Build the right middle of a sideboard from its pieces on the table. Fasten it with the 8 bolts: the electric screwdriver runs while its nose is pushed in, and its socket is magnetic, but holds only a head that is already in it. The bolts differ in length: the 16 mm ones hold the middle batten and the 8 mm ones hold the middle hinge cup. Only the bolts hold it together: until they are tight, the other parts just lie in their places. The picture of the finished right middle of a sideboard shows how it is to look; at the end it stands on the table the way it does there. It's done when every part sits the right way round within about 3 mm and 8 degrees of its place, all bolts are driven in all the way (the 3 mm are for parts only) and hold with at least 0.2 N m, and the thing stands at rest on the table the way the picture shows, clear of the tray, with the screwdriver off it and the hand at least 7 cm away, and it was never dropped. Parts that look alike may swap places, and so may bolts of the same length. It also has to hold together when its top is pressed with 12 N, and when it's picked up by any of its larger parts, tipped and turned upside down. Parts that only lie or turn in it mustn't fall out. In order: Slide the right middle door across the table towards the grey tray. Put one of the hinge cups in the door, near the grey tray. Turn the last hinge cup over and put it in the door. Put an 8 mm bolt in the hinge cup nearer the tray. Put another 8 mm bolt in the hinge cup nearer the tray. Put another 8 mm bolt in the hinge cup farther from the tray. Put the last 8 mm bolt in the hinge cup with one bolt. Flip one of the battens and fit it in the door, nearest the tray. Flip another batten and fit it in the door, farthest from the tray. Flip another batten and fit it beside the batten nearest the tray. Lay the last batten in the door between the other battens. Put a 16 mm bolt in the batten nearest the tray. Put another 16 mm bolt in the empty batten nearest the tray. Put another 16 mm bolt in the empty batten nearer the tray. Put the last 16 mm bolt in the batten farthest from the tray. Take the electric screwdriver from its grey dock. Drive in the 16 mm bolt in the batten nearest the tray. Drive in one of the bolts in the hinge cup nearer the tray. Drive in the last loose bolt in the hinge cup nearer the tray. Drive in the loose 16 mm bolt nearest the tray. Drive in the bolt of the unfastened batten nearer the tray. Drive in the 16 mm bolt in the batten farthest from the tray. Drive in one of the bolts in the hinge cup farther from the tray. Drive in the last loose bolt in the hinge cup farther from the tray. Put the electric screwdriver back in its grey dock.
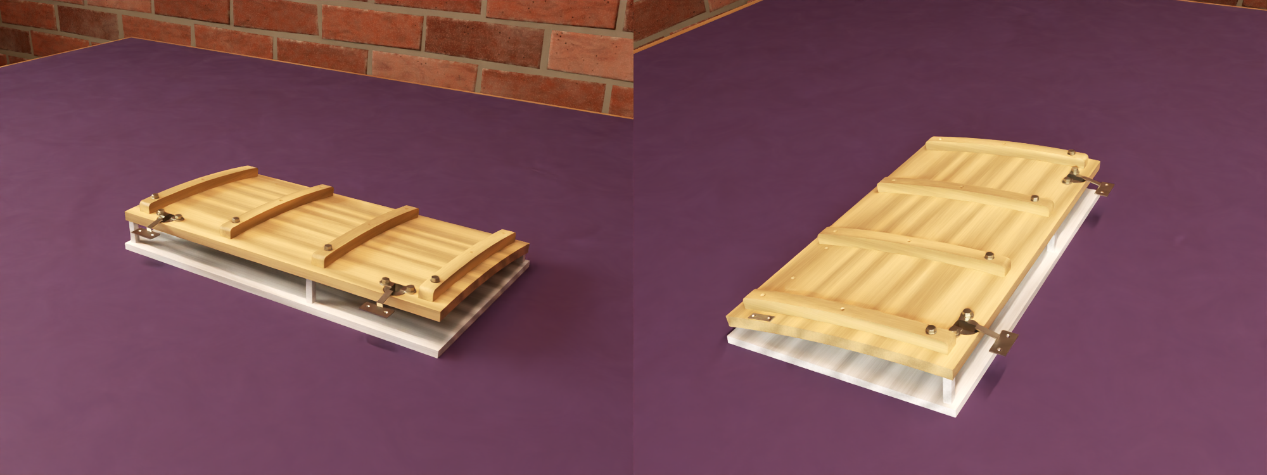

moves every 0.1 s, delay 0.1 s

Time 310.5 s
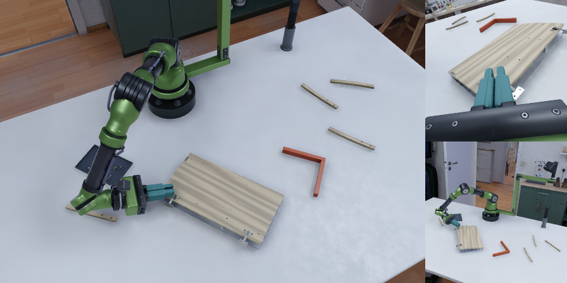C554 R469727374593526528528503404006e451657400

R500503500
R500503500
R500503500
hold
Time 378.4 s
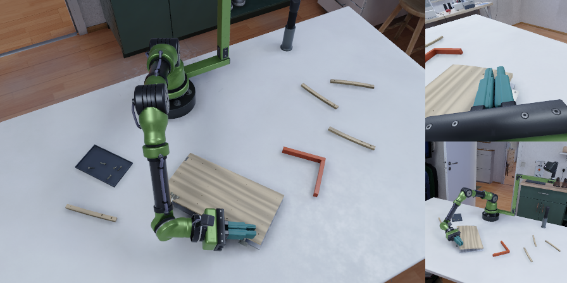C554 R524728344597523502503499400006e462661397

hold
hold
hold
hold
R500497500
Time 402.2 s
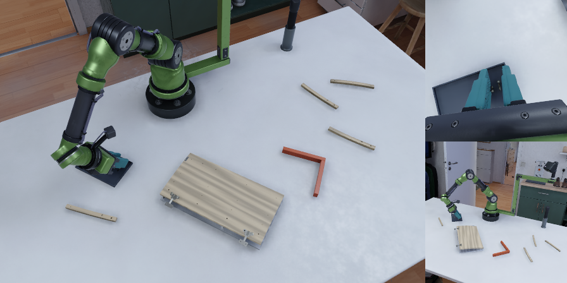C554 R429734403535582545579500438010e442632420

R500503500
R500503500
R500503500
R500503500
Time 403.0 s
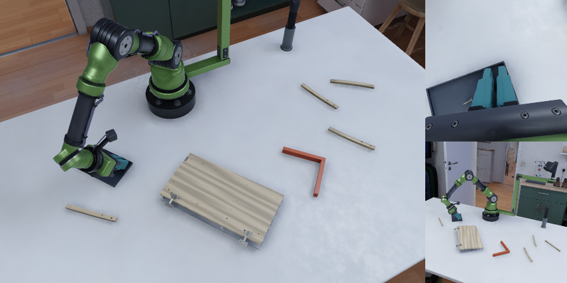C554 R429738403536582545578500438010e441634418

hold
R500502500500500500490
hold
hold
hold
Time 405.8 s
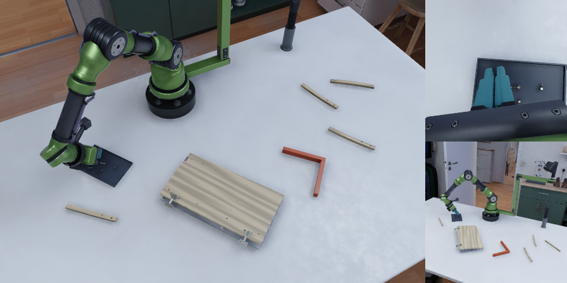C554 R408738412514582555597500477006e437634419

R500505500
R500503500
R500501500500500500514
R500501500500500500505
hold
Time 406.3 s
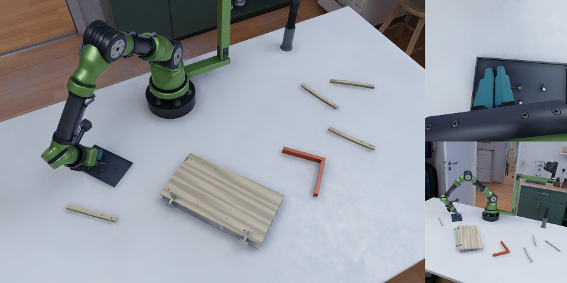C554 R408739412514582556597500476006e437635418

hold
hold
hold
hold
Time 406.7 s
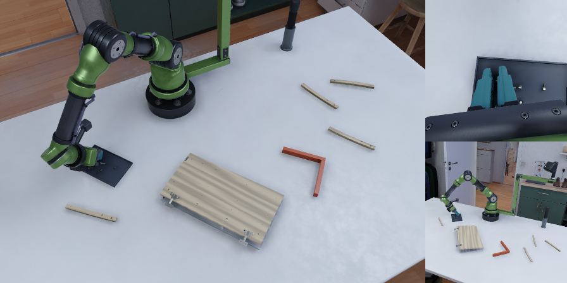C554 R407739412514582555597500476011e437635418

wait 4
Re506502496
hold
hold
hold
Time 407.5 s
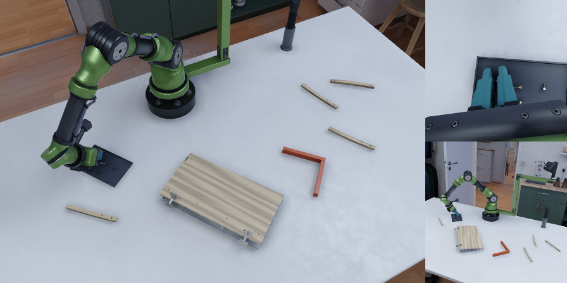C554 R407739412514582555597500476011e438635417

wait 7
R501499500
R502496499498500501504
R503491497494501502500
R503488494490505502503
R505487492487511504500
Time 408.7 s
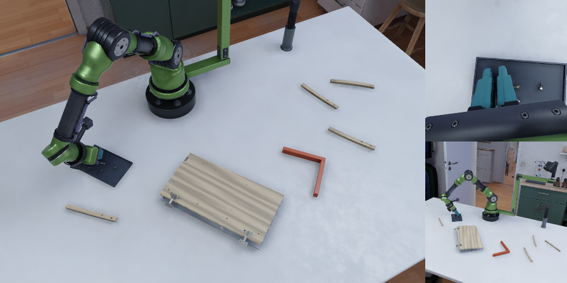C554 R408736411513586550597500475012e440630422

R507489491486518505500
R508492491487526506500
R507496492490532506503
R505498493492535506500
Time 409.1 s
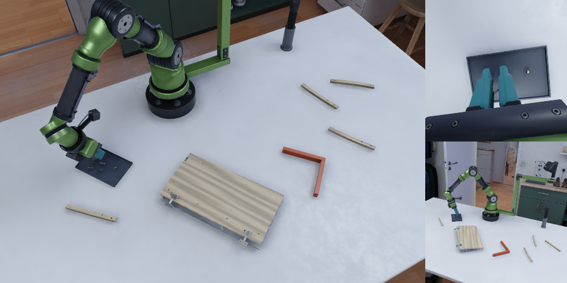C554 R411732407517595527583501445014e443623430

R504499494493536506505
R503499494494536507500
R502500494496536508500
R502500495497537509500
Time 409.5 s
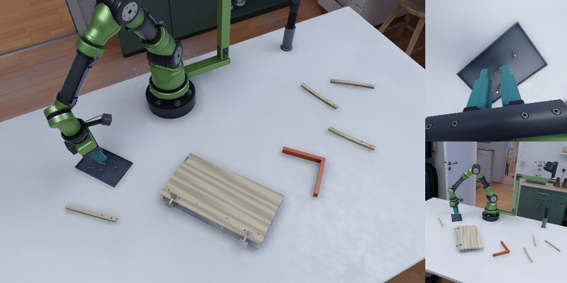C554 R413731404516598507542500409019e447620435

R502499496498537509500
R503500497499537507500
R503500497500537506503
R503500497501537505500
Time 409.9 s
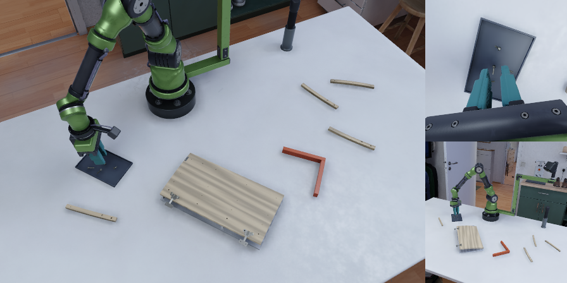C554 R414732403506600499486500401019e454618436

R503501497502537504505
R503501497502538502500
R504501497501538501506
R504501497500537501500
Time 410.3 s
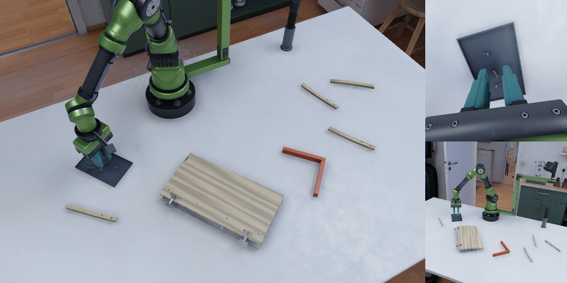C554 R415732401500600500434500425025e460619433

R504501497500538500500
R504501497500538500500
R504502497500537500500
R504502497500537500500
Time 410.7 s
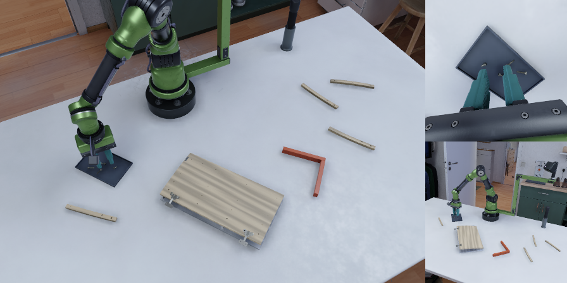C554 R417732400500600500404500474025e465621430

R504502497500538500504
R504503498500538500500
R504504498500536500500
R504505498500532500500
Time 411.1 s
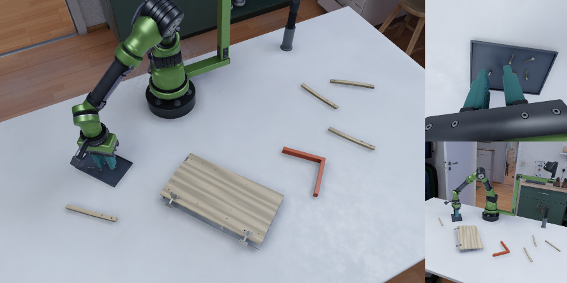C554 R419733399500600500405500531029e472625425

R503505498500526500500
R502505498500519500500
R501504498500511500500
R500501499500505500500
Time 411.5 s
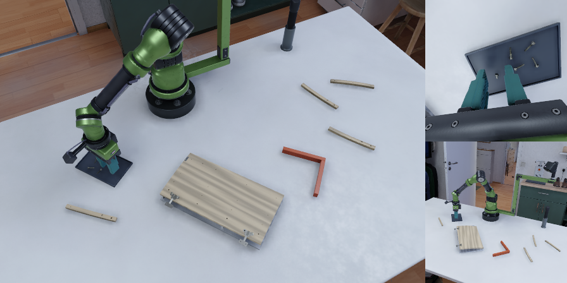C554 R420736398500600500422500563029e476629421

hold
hold
hold
hold
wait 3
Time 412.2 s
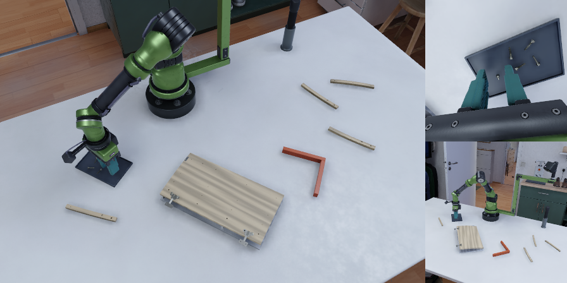C554 R420736398500600500424500564029e476629421

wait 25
R500500500500500500492
R500501501
R500502501500500500482
R499503500
R499503500
R500503500
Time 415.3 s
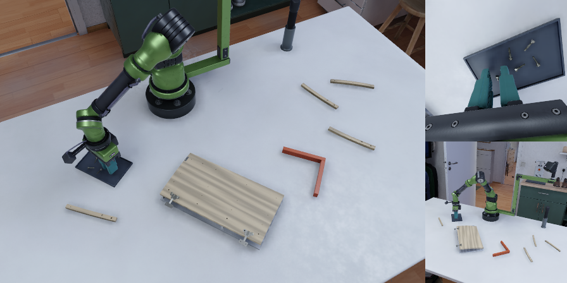C554 R420737398500600500424500564011e475630420

R500503500
R500503500
R500503500
R500505500
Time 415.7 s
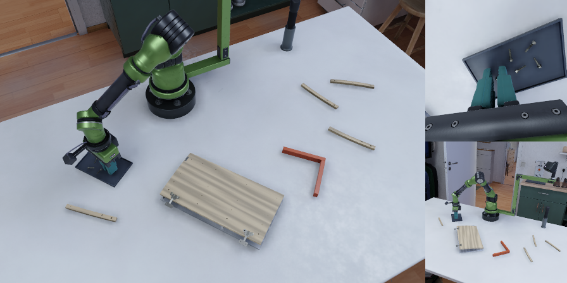C554 R420738398500600500424500564011e475630419

R500507500
R500506500
R500505500
hold
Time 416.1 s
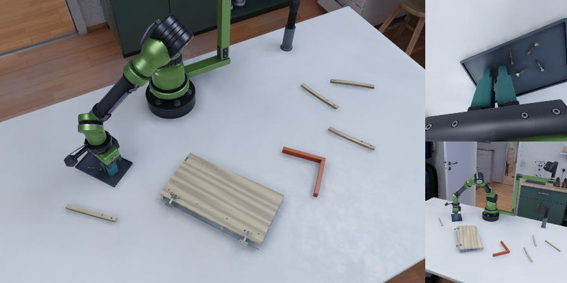C554 R420741398500600500424500564011e475632418

R500502500500500500489
hold
hold
hold
hold
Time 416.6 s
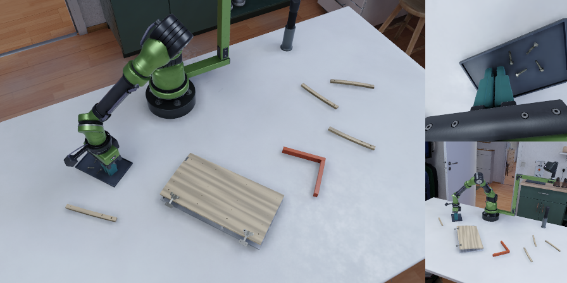C554 R420741398500600500424500565006e475632418

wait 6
Re509509493
hold
hold
hold
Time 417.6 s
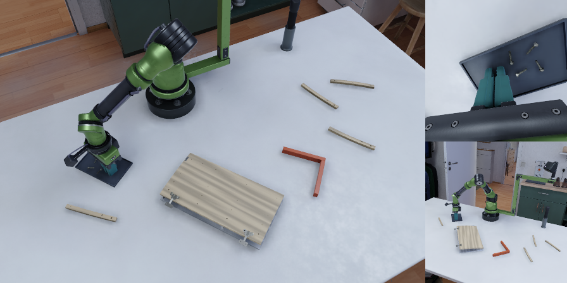C554 R420741398500600500424500565006e477634416

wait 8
R501500500
R502496499500499500500
R507489497500495500500
R513483494500490500500
R522480489500482500500
